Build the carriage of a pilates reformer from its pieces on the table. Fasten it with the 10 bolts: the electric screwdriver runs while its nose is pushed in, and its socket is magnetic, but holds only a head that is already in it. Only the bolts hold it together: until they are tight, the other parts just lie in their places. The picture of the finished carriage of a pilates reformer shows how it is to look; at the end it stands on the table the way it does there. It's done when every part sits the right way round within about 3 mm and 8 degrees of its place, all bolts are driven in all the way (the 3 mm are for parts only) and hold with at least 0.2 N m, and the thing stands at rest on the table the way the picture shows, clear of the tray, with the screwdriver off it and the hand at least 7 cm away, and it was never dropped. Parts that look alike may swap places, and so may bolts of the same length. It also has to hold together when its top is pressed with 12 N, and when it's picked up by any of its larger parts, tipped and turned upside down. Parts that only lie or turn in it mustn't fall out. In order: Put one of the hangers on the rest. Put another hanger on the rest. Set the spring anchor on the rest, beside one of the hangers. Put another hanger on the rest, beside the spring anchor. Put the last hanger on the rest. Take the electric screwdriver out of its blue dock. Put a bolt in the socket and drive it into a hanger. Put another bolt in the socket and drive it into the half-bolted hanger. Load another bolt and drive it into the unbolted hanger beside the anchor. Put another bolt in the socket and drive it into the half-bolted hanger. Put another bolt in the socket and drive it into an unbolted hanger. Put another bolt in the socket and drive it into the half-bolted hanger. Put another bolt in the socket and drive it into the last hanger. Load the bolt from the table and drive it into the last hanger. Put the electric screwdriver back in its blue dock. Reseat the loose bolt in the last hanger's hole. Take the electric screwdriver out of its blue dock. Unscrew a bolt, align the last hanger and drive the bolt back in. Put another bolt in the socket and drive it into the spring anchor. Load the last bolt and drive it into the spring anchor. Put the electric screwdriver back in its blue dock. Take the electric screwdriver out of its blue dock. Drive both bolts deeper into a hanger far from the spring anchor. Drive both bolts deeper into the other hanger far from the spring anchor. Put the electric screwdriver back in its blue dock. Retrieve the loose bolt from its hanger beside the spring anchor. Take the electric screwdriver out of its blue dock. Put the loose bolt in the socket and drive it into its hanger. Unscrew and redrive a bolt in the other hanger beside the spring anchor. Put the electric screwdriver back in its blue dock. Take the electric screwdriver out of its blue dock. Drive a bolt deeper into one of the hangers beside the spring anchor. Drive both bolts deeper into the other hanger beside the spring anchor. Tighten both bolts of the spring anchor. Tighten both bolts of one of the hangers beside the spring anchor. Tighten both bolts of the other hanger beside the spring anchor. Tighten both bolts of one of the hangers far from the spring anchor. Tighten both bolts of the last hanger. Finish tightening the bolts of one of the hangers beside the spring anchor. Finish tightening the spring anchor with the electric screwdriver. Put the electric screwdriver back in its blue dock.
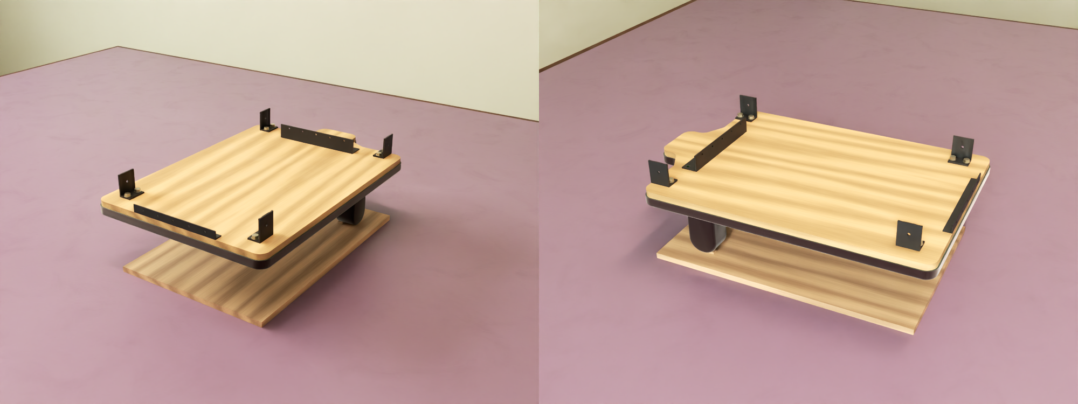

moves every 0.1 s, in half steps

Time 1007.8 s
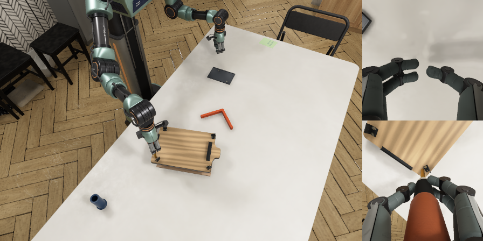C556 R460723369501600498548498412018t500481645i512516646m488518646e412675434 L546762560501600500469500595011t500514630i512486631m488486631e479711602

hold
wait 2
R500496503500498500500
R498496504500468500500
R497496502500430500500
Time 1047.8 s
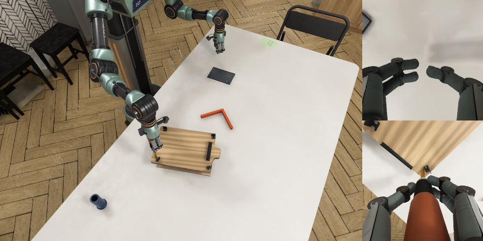C556 R460724371499600491557493418018t500482645i512516646m488518646e410678436 L546762560501600500469500595011t500514630i512486631m488486631e479711602

hold
hold
R498496504500486500500
R498496504502450503500
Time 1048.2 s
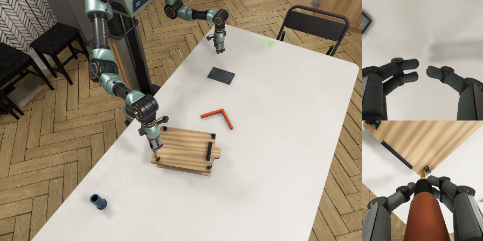C556 R460724371499600491563494423018t500482645i512516646m488518646e409678436 L546762560501600500469500595011t500514630i512486631m488486631e479711602

R497496502504416505500
R497496502503402508500
R497496502503400508500
R497496502503400508500
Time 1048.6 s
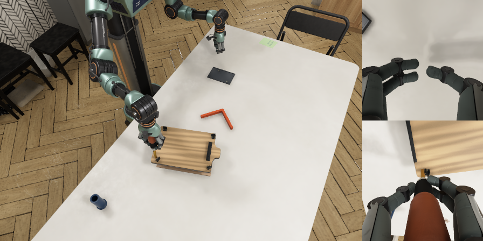C556 R460724371499600493598499480018t500481645i512516646m488518646e409678435 L546762560501600500469500595011t500514630i512486631m488486631e479711602

R497496500505400506500
R497496500505398506500
R497496500502412506500
R498496501501450504500
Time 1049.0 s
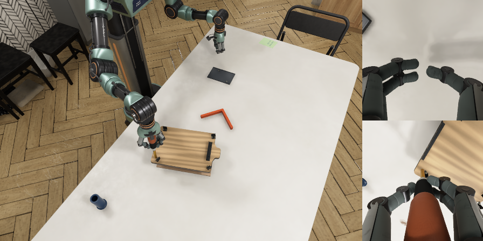C556 R459724371499600495590504543018t500482645i512516646m488518646e410677435 L546762560501600500469500595011t500514630i512486631m488486631e479711602

hold
hold
hold
hold
R498496504500482500500
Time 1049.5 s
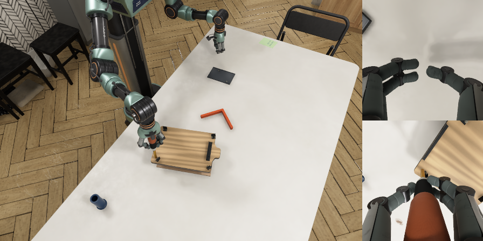C556 R460724371498600495589504545018t500482645i512516646m488518646e410677435 L546762560501600500469500595011t500514630i512486631m488486631e479711602

R498496501502448503500
R498496501502422506500
R500496500502414506500
R500496500502414506500
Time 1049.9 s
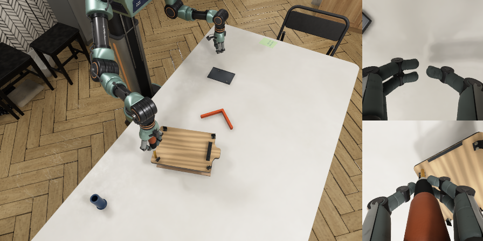C556 R459724370497600496553505584018t500482645i512516646m488518646e411676435 L546762560501600500469500595011t500514630i512486631m488486631e479711602

R500496500502414506500
R501496502502414506500
R501496502503414508500
R501496502502430506500
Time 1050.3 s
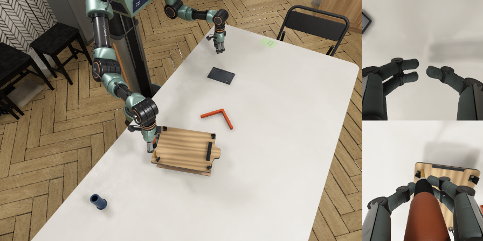C556 R460724370495600496496504600018t500481645i512516646m488518646e413676435 L546762560501600500469500595011t500514630i512486631m488486631e479711602

R500496503501464502500
R500496503500490500500
hold
hold
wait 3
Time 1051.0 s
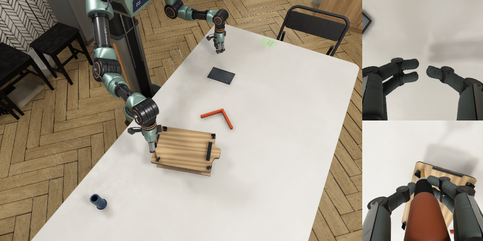C556 R460724370495600496487503599018t500482645i512516646m488518646e414676435 L546762560501600500469500595011t500514630i512486631m488486631e479711602

R498496504499504498500
R498494504499512498500
hold
R500494503500498500500
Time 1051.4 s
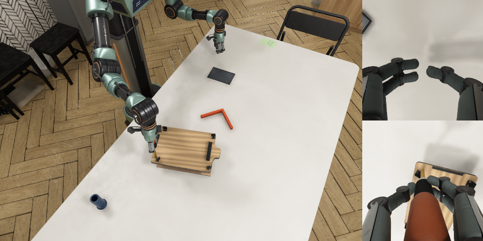C556 R460724370495600496492504600018t500482645i512515646m488518646e413676435 L546762560501600500469500595011t500514630i512486631m488486631e479711602

R500492503500498500500
R500492503500508500500
R500492503499506498500
R500490503500496500500
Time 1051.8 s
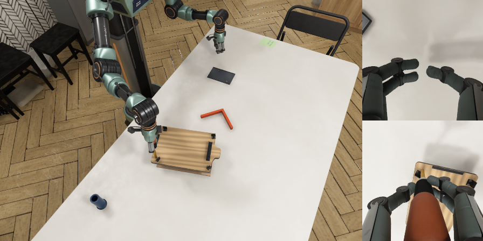C556 R460724370495600496494504600018t500481645i512516646m488518646e413676435 L546762560501600500469500595011t500514630i512486631m488486631e479711602

hold
R501490504500502500500
R499492506
R498494504499500498500
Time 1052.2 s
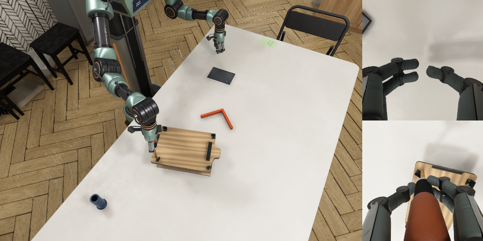C556 R460723370495600496493503600018t500481645i512516646m488518646e414676434 L546762560501600500469500595011t500514630i512486631m488486631e479711602

hold
hold
hold
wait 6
R499492506
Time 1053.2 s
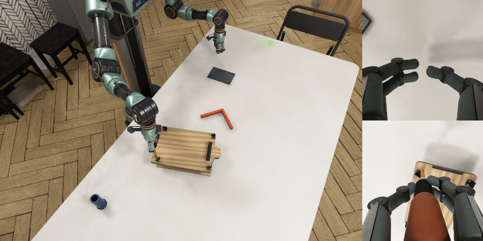C556 R460723370496600496492504600018t500481645i512516646m488518646e413676434 L546762560501600500469500595011t500514630i512486631m488486631e479711602

R499490506
R498490504
hold
hold
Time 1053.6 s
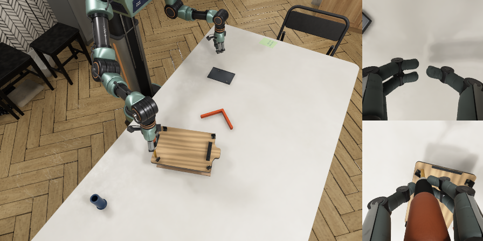C556 R460722370496600496492504600018t500481645i512515646m488518646e413676434 L546762560501600500469500595011t500514630i512486631m488486631e479711602

hold
hold
hold
hold
hold
hold
hold
hold
hold
hold
hold
hold
hold
hold
hold
Ri500477489
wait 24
R500494503500502500500
R498494504499534498500
R498494507496572495500
R498494507495596494500
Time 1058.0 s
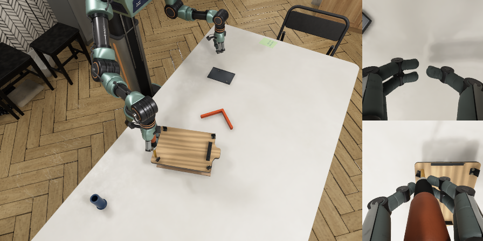C556 R460722370496600496525505597018t500481645i512515646m488518646e412676434 L546762560501600500469500595011t500514630i512486631m488486631e479711602

R496496505497604492500
R498496504497606492500
R499496506497604492500
R500494507497606492500
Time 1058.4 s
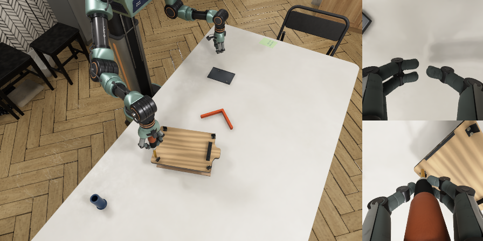C556 R460722371498600495583504555018t500481645i512515646m488518646e411676434 L546762560501600500469500595011t500514630i512486631m488486631e479711602

R500496507496608491500
R500496507494608492500
R499496506497604492500
R501494504497604492500
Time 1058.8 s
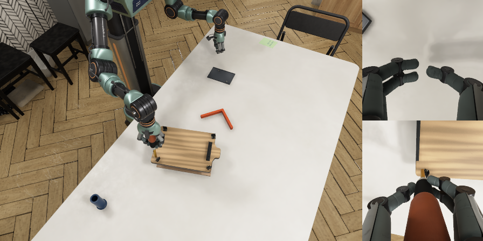C556 R460722371499600493599499483018t500481645i512515646m488518646e409677435 L546762560501600500469500595011t500514630i512486631m488486631e479711602

R502494503497606492500
R502494503497606492500
R502494503497604492500
R502496503495606494500
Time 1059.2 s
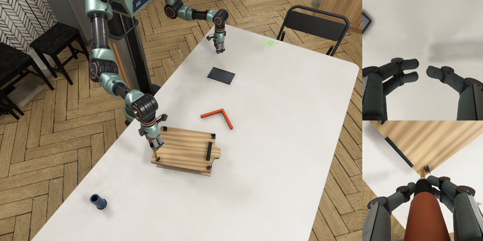C556 R461722371499600492561494421018t500481645i512515646m488518646e410677435 L546762560501600500469500595011t500514630i512486631m488486631e479711602

R502496503494606492500
R501494502494606492500
R500494503496606491500
R501494502497606492500
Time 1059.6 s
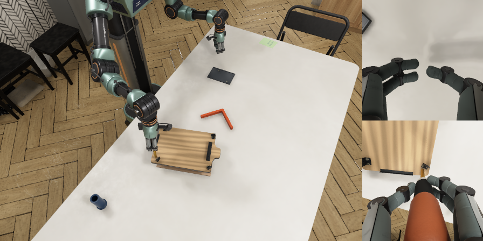C556 R461722371497599490490490401018t500481645i512515646m488518646e411678435 L546762560501600500469500595011t500514630i512486631m488486631e479711602

R501496502497606492500
R500496500497606492500
R500494500494606492500
R498494501495604494500
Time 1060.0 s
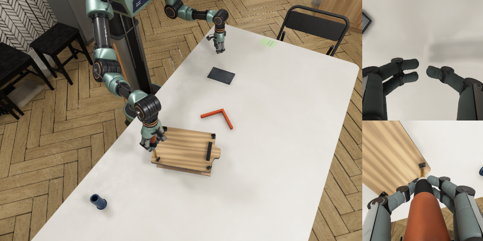C556 R461722370495599490426489434018t500481645i512515646m488518646e413677435 L546762560501600500469500595011t500514630i512486631m488486631e479711602

R498494501495604494500
R498494501496606491500
R498494501496606491500
R497496502497608492500
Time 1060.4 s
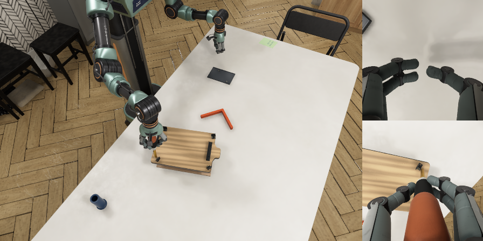C556 R461722370494599492400494502018t500481645i512515646m488518646e414677435 L546762560501600500469500595011t500514630i512486631m488486631e479711602

R497494502495602494500
R497494502496572495500
R497494502499534498500
R498496504
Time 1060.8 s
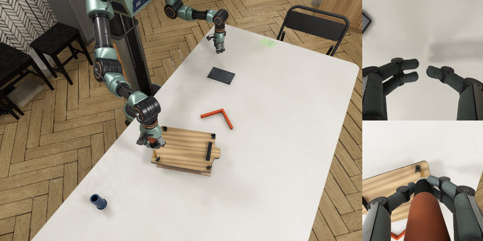C556 R461722369493600494410496543018t500481645i512515646m488518646e415676435 L546762560501600500469500595011t500514630i512486631m488486631e479711602

R499496506500500500500
hold
hold
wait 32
R497498502
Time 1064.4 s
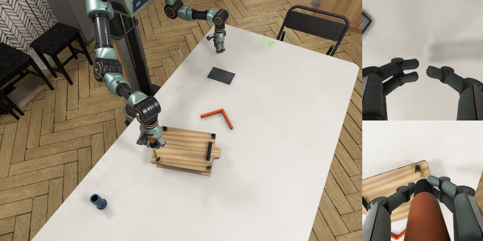C556 R461722370493600494410496543018t500481645i512515646m488518646e415676435 L546762560501600500469500595011t500514630i512486631m488486631e479711602

R497500502
R498502501497500500500
R500502503
hold
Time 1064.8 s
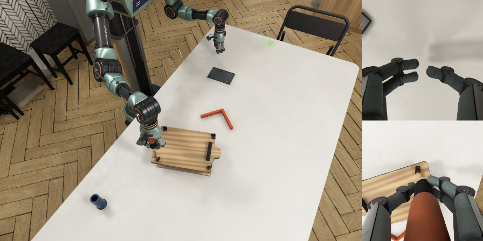C556 R460723369493599493410497543018t500481645i512515646m488518646e414677435 L546762560501600500469500595011t500514630i512486631m488486631e479711602

R500498503
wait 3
R500498503
hold
hold
R500498503500496500500
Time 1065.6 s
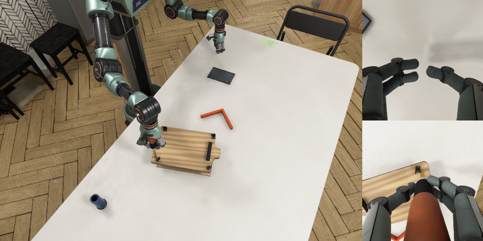C556 R460723369493599493410497543018t500482645i512515646m488518646e415677435 L546762560501600500469500595011t500514630i512486631m488486631e479711602

R500498503501470502500
R500498503502440503500
R501500504504422505500
R501500504502418506500
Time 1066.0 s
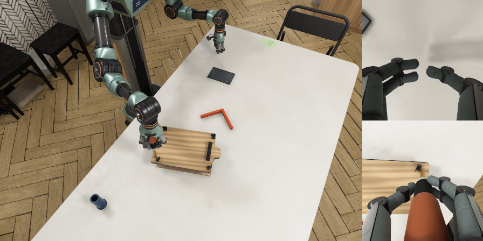C556 R461723370494599492400494502018t500482645i512515646m488518646e414677435 L546762560501600500469500595011t500514630i512486631m488486631e479711602

R501500504502418506500
R501498504503416508500
R500498503503416508500
R498498504504420505500
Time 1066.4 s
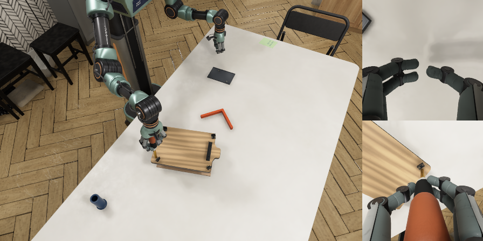C556 R461723370494599490417490446018t500481645i512515646m488518646e414677436 L546762560501600500469500595011t500514630i512486631m488486631e479711602

R498498504502446503500
hold
hold
hold
hold
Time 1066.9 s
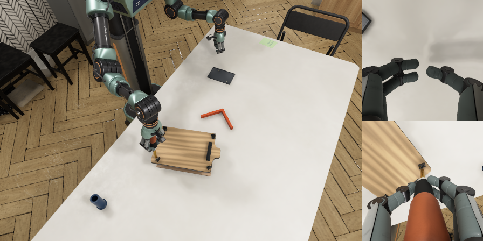C556 R461723370495599490427490433018t500481645i512515646m488518646e413677435 L546762561501600500469500595011t500514630i512486631m488486631e479711602

R498498501499510498500
R498498501498538497500
R497498500496566495500
R498498501498582494500
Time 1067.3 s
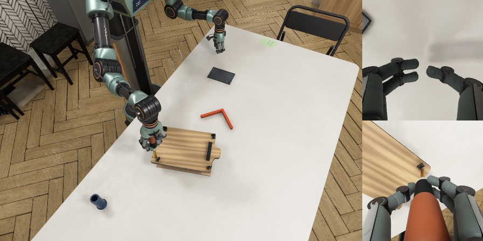C556 R461723370494599490409491459018t500481645i512515646m488518646e414677435 L546762561501600500469500595011t500514630i512486631m488486631e479711602

R498498501498584494500
R498498501498584494500
R498498501495584494500
R498498501495584494500
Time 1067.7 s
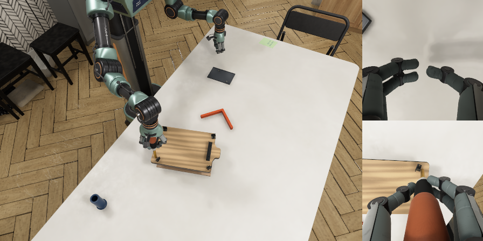C556 R461723370493599492402495517018t500482645i512515646m488518646e415677435 L546762560501600500469500595011t500514630i512486631m488486631e479711602

R498498501496576495500
R498498501498544497500
R498498501499514498500
hold
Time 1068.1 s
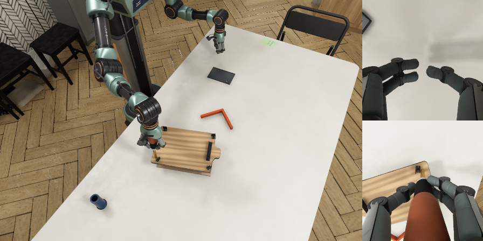C556 R461724369493600493410497543018t500482645i512515646m488518646e415677435 L546762560501600500469500595011t500514630i512486631m488486631e479711602

hold
hold
R500494503500484500500
R501496504501448504500
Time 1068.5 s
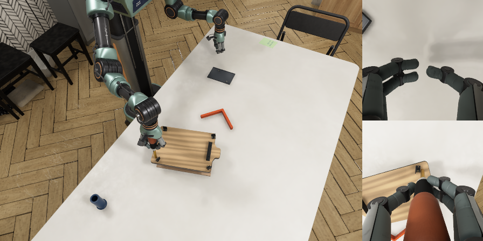C556 R461724369493600493407496536018t500482645i512515646m488518646e415677435 L546762560501600500469500595011t500514630i512486631m488486631e479711602

R501496504502416506500
R501496504502404506500
R501496504502400506500
R501496504503398508500
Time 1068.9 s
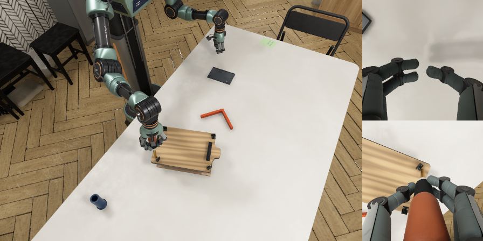C556 R461724370494599491405492469018t500481645i512515646m488518646e414677435 L546762560501600500469500595011t500514630i512486631m488486631e479711602

R499496506503400508500
R499496506503398508500
R499496506502414506500
R498496504501448502500
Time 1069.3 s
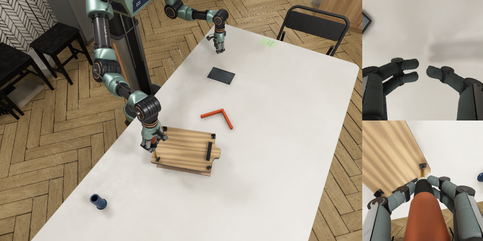C556 R461724370495599490443489418018t500481645i512515646m488518646e413678436 L546762560501600500469500595011t500514630i512486631m488486631e479711602

R500496503500482500500
hold
hold
R500496503
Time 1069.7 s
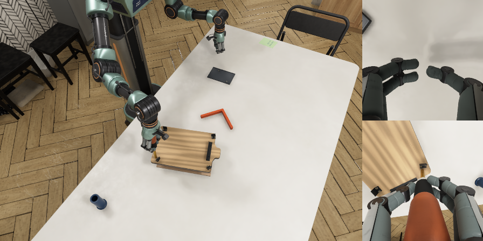C556 R461724370496599490445489417018t500481645i512515646m488518646e412678436 L546762560501600500469500595011t500514630i512486631m488486631e479711602

R500496503501480502500
R498496504502442503500
R499496506502410506500
R498498507502398506500
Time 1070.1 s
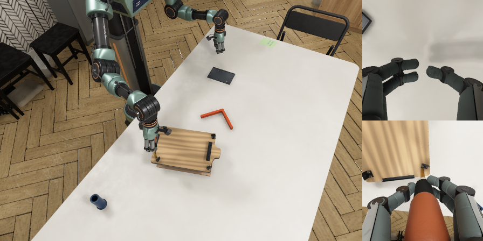C556 R461724371497599490487490401018t500481645i512515646m488518646e412678436 L546762560501600500469500595011t500514630i512486631m488486631e479711602

R496496505503400508500
R495496504503400508500
R497496502505398506500
R497496502505398506500
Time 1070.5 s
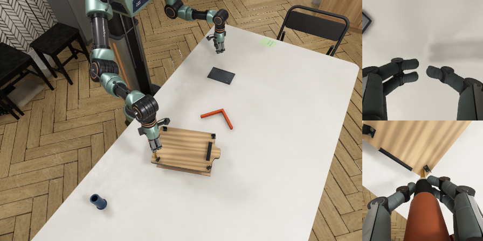C556 R461724371499600492555494417018t500481645i512515646m488518646e410678436 L546762560501600500469500595011t500514630i512486631m488486631e479711602

R498496504502422506500
R498496504500460503500
R500496503500486500500
hold
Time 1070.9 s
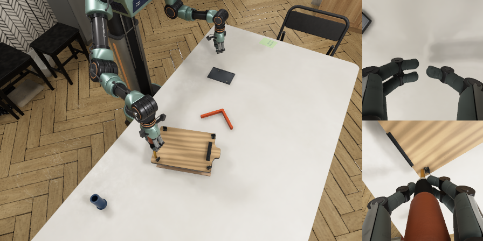C556 R460724371499600492575495435018t500481645i512515646m488518646e410678435 L546762560501600500469500595011t500514630i512486631m488486631e479711602

hold
R500496503500500500500
R498498504501472502500
R497498502501434504500
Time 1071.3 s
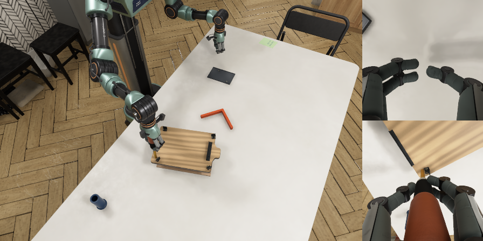C556 R460724371499600493583497445018t500481645i512515646m488518646e410677435 L546762560501600500469500595011t500514630i512486631m488486631e479711602

R497498502502408506500
R496498501503402508500
R497498500503400508500
R497498500503398508500
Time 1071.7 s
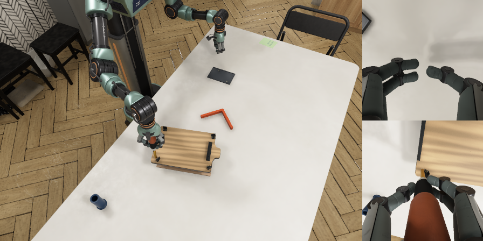C556 R460724371499600494599502511018t500481645i512515646m488518646e410677435 L546762561501600500469500595011t500514630i512486631m488486631e479711602

R497498500503398508500
R497498500503400508500
R498498501504428505500
R498498501501466502500
